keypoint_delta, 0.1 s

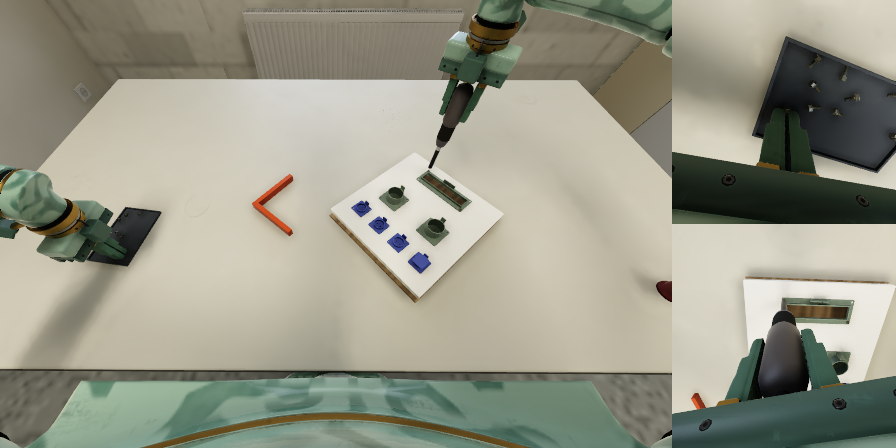R 245 302 461, 0 100 0, 82 0 -57, 34. L -489 495 234, 0 100 0, 1 0 100, 2. Base. Head 0 58. Camera 511, 0 85 53, 100 0 0

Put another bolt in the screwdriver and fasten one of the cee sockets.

R500499500528499480472500519 L507477502510499492507499501 B500500500
